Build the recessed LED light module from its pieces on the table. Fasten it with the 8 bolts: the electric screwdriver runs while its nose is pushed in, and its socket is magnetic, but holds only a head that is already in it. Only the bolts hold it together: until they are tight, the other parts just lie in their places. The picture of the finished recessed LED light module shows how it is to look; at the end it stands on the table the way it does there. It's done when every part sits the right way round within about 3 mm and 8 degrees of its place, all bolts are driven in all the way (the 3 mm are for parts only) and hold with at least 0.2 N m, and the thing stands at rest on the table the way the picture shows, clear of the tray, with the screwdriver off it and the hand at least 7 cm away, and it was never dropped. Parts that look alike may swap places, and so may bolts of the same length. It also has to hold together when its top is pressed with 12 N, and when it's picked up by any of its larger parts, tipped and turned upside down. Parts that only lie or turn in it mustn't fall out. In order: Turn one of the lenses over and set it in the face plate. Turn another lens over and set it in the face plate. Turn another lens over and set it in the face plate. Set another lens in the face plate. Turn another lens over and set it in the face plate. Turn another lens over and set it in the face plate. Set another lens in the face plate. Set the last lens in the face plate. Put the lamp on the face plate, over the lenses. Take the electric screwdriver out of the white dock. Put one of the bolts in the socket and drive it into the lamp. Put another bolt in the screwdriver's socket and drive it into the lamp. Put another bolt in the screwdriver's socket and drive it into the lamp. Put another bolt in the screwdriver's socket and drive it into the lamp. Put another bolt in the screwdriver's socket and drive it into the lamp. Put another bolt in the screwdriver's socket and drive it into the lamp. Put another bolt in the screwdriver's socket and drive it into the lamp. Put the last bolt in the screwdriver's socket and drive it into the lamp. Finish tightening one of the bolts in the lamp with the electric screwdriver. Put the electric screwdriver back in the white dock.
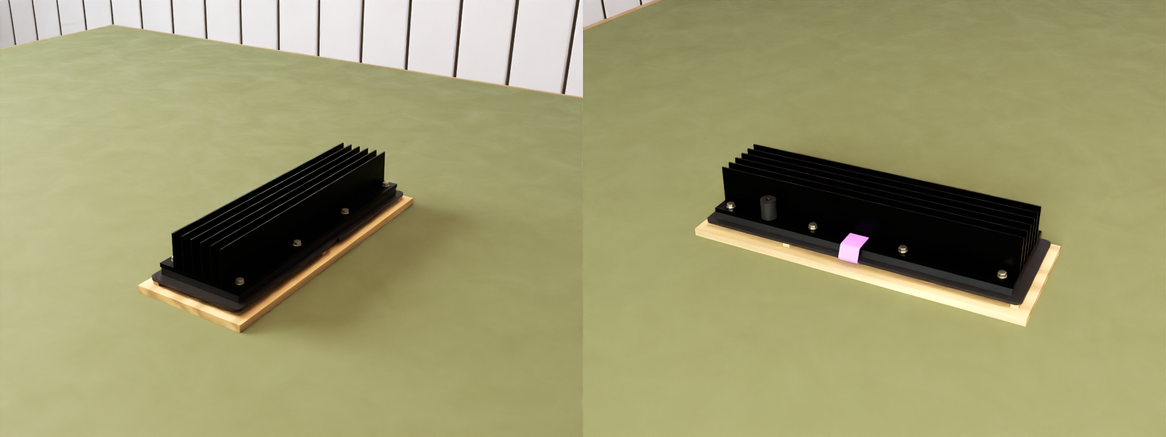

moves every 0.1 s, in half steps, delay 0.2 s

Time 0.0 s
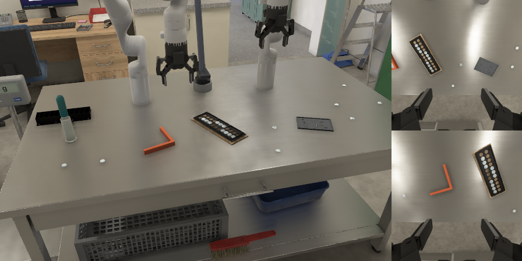C533 R483625523500600500598500521085e420534569 L573607563500600501598500521085e601521636

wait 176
L500504496502498499460
L499514489504492500460
L500530478508482503460
L502550466516470506460
L502568453520460510474
L503582445523452511500
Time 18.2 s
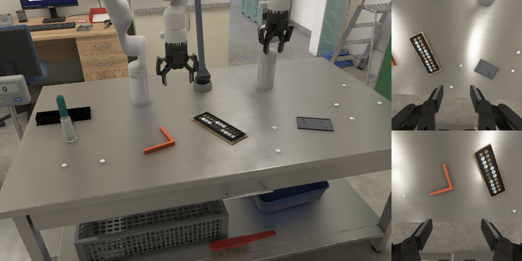C533 R483625523500600499598500521085e420534569 L573613558498600507594500533046e603524626

L505586440524448513500
L508588437523448516500
L511588435520448519500
L510592438517448523500
L506594437516448524500
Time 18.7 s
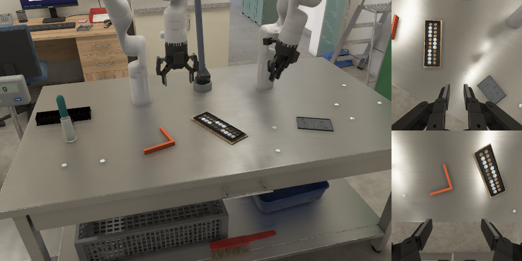C533 R483625523500600499598500521085e420534569 L574633544481596522573499568026e609536603

L503590437514448524500
L502586435510448526500
L506584433507446528500
L507584435505448529500
L507584435502448528500
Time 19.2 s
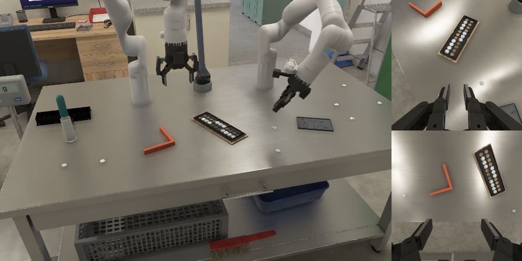C533 R483625523500600499598500521085e420534569 L575659526448584517530499595026e625559584

L507586439500452524500
L506582446497458521500
L504568463497468517500
L505548482
L500526496
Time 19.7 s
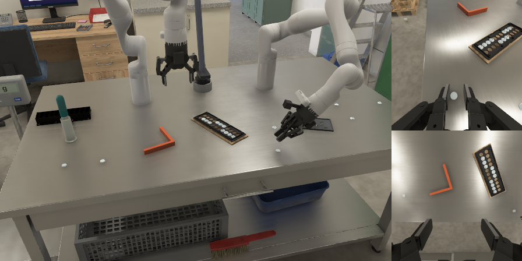C533 R483625523500600499598500521085e420534569 L576679513431572497494499600026e638574579

L500510500
L503504501498498501500
hold
hold
hold
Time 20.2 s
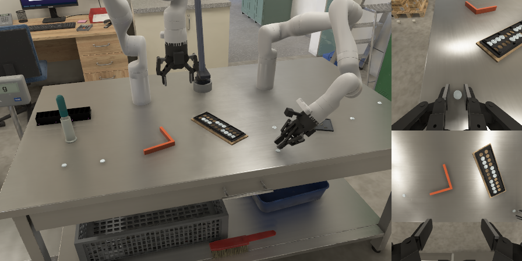C533 R483625523500600499598500521085e420534569 L577685511429570493489500599026e642580579

hold
L500500500
hold
L500504500
L499510503
L499520503
L502528504499500498500
L503526501
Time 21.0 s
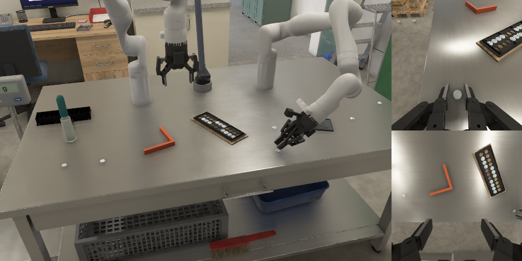C533 R483625523500600500598500521085e420534569 L577686512429570492489500599026e642580579

L500516500
L500508500
L500504500500500500495
hold
hold
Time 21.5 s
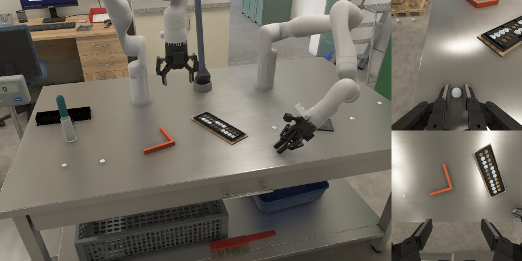C533 R483625523500600500598500521085e420534569 L577691512430571492489500599026e643583578

L500502500500500500505
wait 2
L500502500500500500504
L500502500500500500514
L500502500500500500497
hold
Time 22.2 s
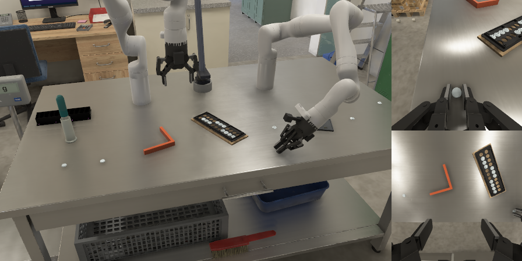C533 R483625523500600500598500521085e420534569 L577691512429570492489500599020e643583578

L498500501
hold
L496502502500500500496
hold
L498502501500500500496
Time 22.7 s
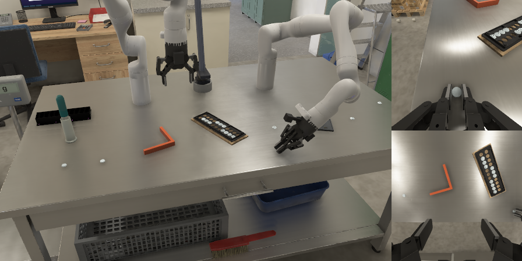C533 R483625523500600500598500521085e420534569 L577691512429570492489500599018e643583578

hold
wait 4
Le532522511
hold
L500502500
hold
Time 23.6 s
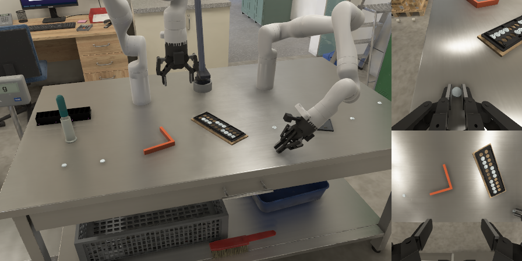C533 R483625523500600499598500521085e420534569 L577691512430571492489500599017e645585578

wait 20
L500498500
L497486499
L496466502501496497500
L493438508502484490500
R500500500500502500460 L489422519503474483500
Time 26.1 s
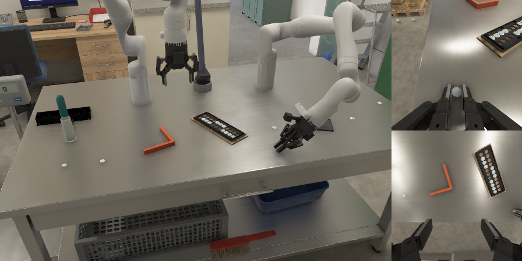C533 R483625523500600500598500521085e420534569 L577689512429570492489500599017e647585579

R500502500499508503460 L482412528505464478500
R502504499498514505460 L481414531506460475500e401350567
R503506501499522507465 L482420528507464477500
R503506501498528510500 L485428525508468480500
R503508501499530512500 L489434523509470482500
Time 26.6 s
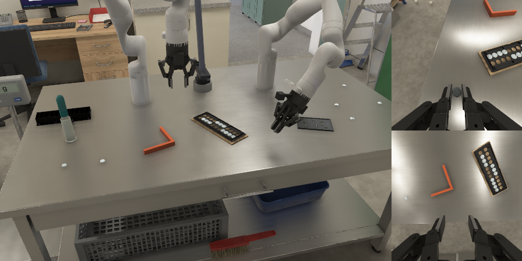C533 R483625523497600499599503514046e422534569 L573669518446582478462500592017e634555592

R503510501502532513500e543500497 L486440522512470483500e384430551
R502512499502534513500e552500502 L487448519512468483500e378442547
R504512500502534513500e555500505 L488450517512468483500e384454544
R504510500502532513500 L488456517512470483500e398468537
R503510501503530512500 L489466514513472485500e413482526
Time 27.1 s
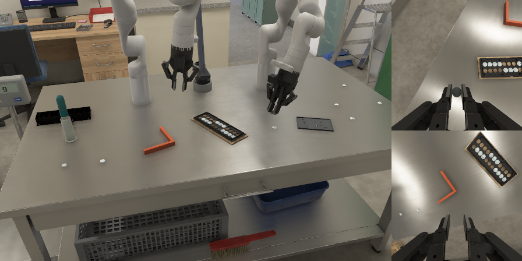C533 R484628523487599502598513485026e431534568 L570653524466590473437499578017e606534606

R503510501502528510500 L487474510514474487500
R503510501502528510500 L487476510514474487500
R503510501503530512500 L486478509515474489500
R503510501505532511500 L486484507516472488500
R504510503507532510500 L485488505517472490500
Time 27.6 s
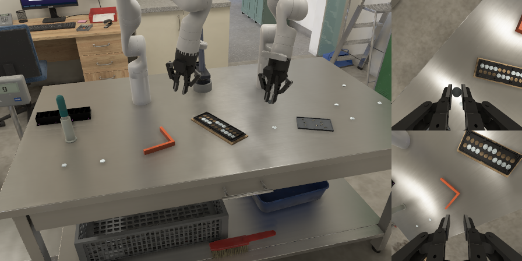C533 R485631523478597510587525457026e442538564 L566644528484596478418499557017e584529613

R504510503507532510500 L481490507519470489500
R505512502508536512500 L479490508522466490500
R505512502510542511500 L474490510524462491500
R505516502512548512500 L472498511527458492500
R506516499517554512500 L469502508532452493500
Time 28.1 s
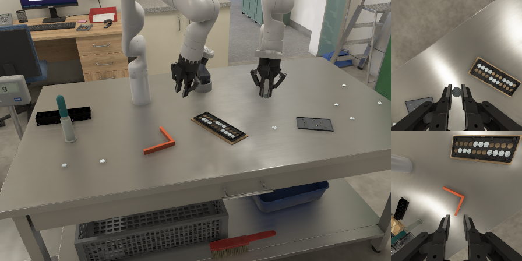C533 R486633523474594523569534436026e448543559 L562640529496599491406499533017e575531610

R510518502519556511500 L465506506536448496500
R508518503520558508500 L461510503537448498500
R508518503520558506500 L459514502535448503500
R508520503522558505500 L461520501535446508500
R508520503523560502500 L462522500535446512500
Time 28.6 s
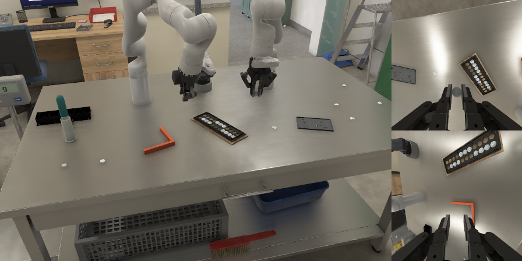C533 R488637523484587547527550418026e452555548 L553640531498598518401500488017e565544595

R510518502522560500500 L462524500534446515500
R508518498521560497500 L460524499533446518500
R511518499522558494500 L459526497530446521500e531542459
R508518498521560492500 L458528496527446525500
R508520498520560491500 L461528492524444528500
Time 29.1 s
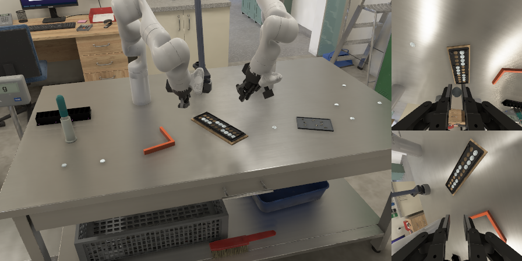C533 R490643523517574565480568429026e440563539 L541646532470587540421501439017e570561577

R508518498518560487500 L462528489521444530500
R511518499517560485500 L462530489519444531500
R513516498515560484500 L460530490515444533500
R513514498512560483500 L461530492512444534500e535484508
R513516498511560481500 L461526492507444534500
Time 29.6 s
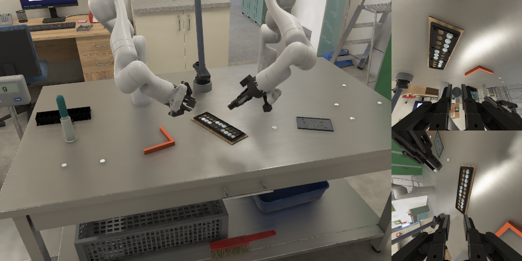C533 R493648523554560559458580457026e425561540 L532652530436570533455501411017e577563574

R517518499508558480500 L464524490505446533500
R525524501505554482500 L469524490502448532500e566492504
R538530506505544487500 L471524490499452529500e585502497
R547530511502532490500 L474520492499456525500e586512495
R542524513 L480514496498468519500e564516494
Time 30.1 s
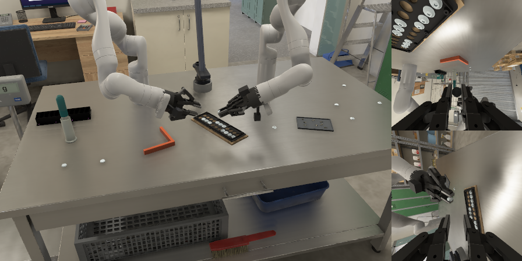C533 R498653523584545529457589486026e408556546 L522659527411545500500500400017e588560575

R527514509499506498500 L490510498499480512500e544516495
R514506507 L496504497498490505500
R506502504
hold
hold
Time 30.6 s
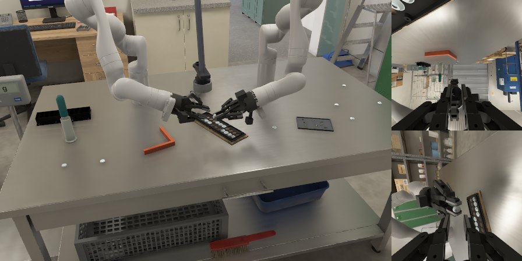C533 R506658525589542520459591492026e405559544 L518661526408535481521500402017e602563574

R500500500
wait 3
R500500500498502501500
R504502503497504499500
R506502504497508499500
R509504505496510500500
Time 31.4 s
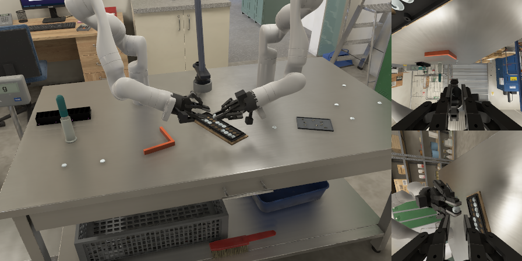C533 R506658525589542519459591491026e405559544 L518661526408534481521500402017e602563574

R511504504493512499500
R509506505495512498500
R509506505496512500500
R513504505496512500500
R516506506496510500500
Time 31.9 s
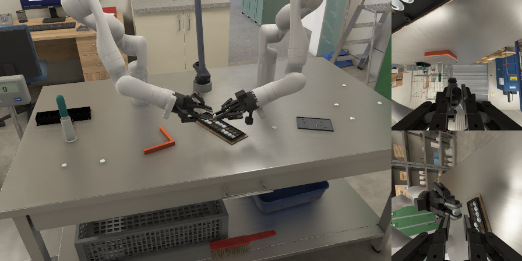C533 R509659526590542508459591491026e402559546 L518662526408534481521500402017e602563573

R514510502
R512506501498504501500
R507502501
hold
hold
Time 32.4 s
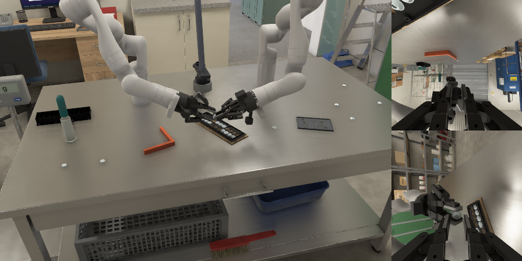C533 R512661527591542502458590491026e400561545 L518662526408535481521500402017e602563573

hold
R500500500500500500495e506498499
hold
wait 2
R500500500500500500497
hold
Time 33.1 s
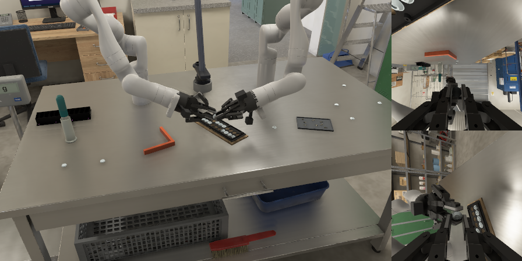C533 R512661527591542502458590491021e401560545 L518662526408535481521500402017e602563573

R500502500500500500494
hold
hold
hold
hold
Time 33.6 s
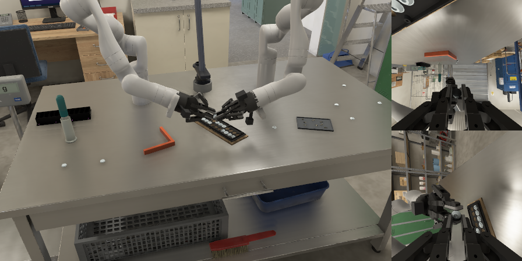C533 R512660527591542502458591492016e401560545 L518662526408535480521500402018e602563573

hold
hold
hold
hold
R503502501498500501510
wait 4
R493496499
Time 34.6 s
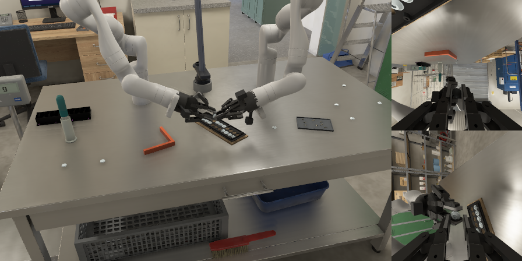C533 R512661527591542501458590492027e401560545 L517661526408534481520500402017e602563574

R483492497
R475488494500500500500
R475488499
R482490500501500497500
hold
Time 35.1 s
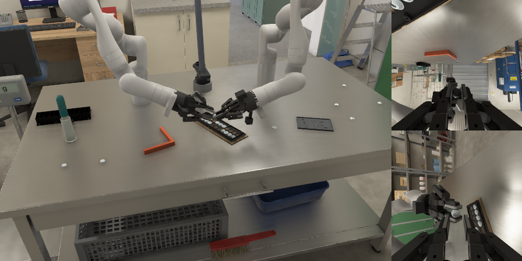C533 R509659527591542501458590491026e400559547 L518661526408534481521500402017e602563574

R498500501
hold
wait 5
R500500500499500503500
R503500501499500507500
R505500502498502510500
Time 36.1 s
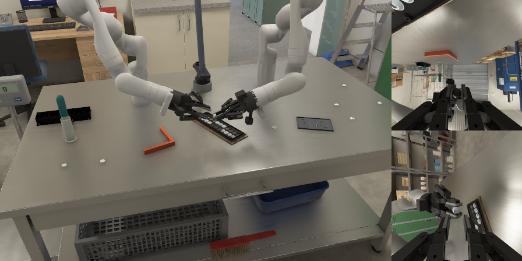C533 R507658527591541501459591492026e398558548 L518662526408534481521500402017e602563573

R507500501498502510500
R507500501499502512500
R507500501499502512500
R505500502499504512500
R505502502499504512500
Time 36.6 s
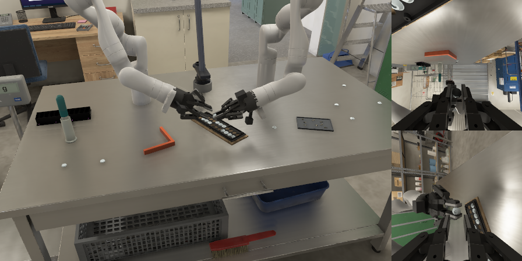C533 R508658527588548500452587491026e403553551 L518662526408534481521500402017e602563573

R508500503499502512500
R506502499499502512500
R511502499499502512500
R511504499499504512500
R512504501497502508500
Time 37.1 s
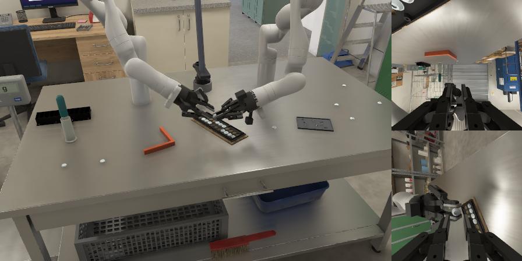C533 R510658528582557497442581492026e411545556 L518662526408534481521500402017e602563573

R511508499
R507506501501500502500
hold
hold
hold
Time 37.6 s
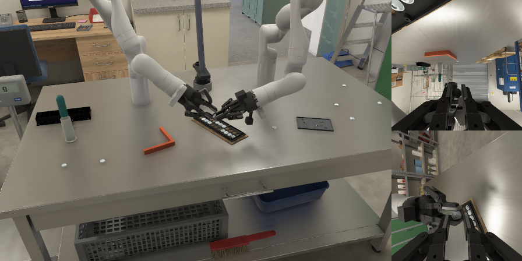C533 R512660527579561496439578492026e414544556 L518662526408535481521500402017e602563573

Re512494503
R502500499500500500495
hold
hold
R500502500498500501505
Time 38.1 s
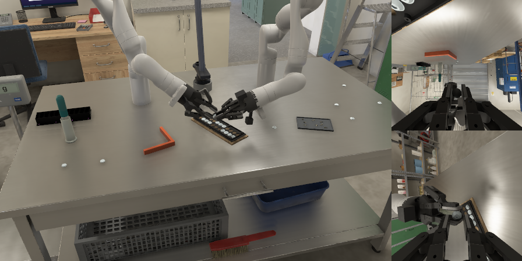C533 R512660528579561496438578492026e416544557 L518662526408535481521500402017e602563573

hold
R498502501500500500506
hold
hold
hold
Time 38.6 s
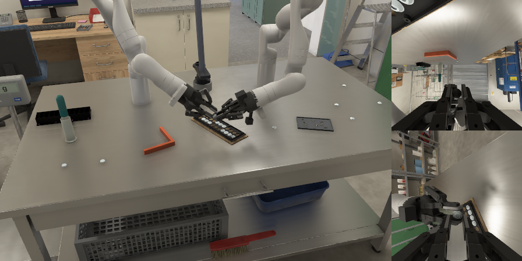C533 R512659528579561496439579492020e416543557 L518662526408534480521500402017e602563573

R502504499499500503504
hold
hold
hold
hold
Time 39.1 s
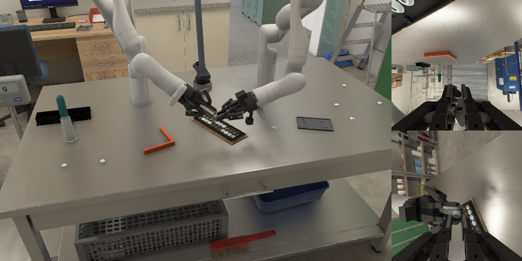C533 R512659527579562496438578492016e416543557 L518662526408535480521500402017e602563573

hold
hold
hold
hold
R500504500500500500514
R500504500500500500510
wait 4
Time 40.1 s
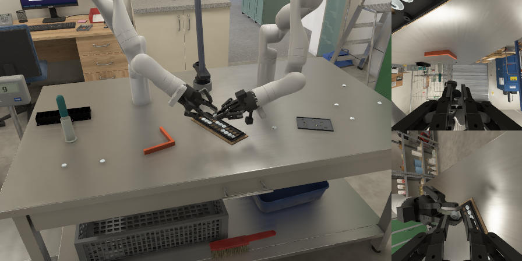C533 R512660528579561496438578492030e416544557 L518661526408535481521500402017e602563574

R498500501
R489494501
R481486502
R478482500
R483484501500500500500
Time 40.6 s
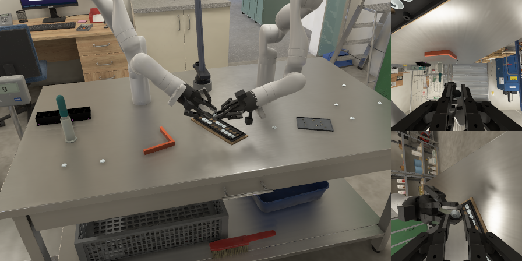C533 R511659528579562496438578492026e416543558 L517661526408534481521500402017e602563573

R488490499
hold
hold
hold
hold
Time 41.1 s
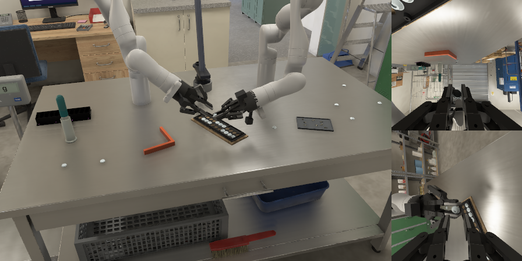C533 R508656528579562495438578492026e414540562 L518662526408534481521500402017e602563574

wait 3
R500500500498502501500
R502500499498502505500
R504500500497504508500
R509500500496504511500
R508504503496504511500
R509502500496506511500
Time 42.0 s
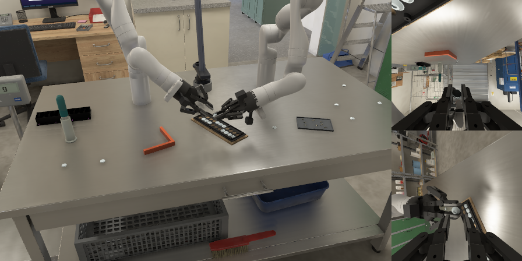C533 R508656527577564493436576492026e416539563 L518662526408534481521500402017e602563573

R507502501497506512500
R508502503495506513500
R507504501495506513500
R510506502496506511500
R511506499496506511500
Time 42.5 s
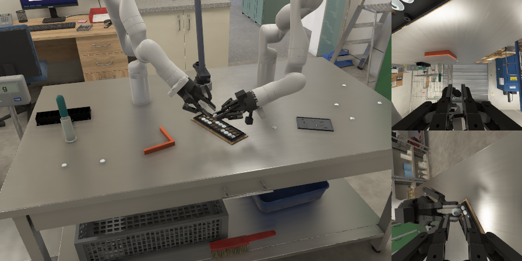C533 R510657528568572487427568493026e424534569 L518662526408534481521500402017e602563573

R513510498
R510508498498502505500
hold
R503504501
hold
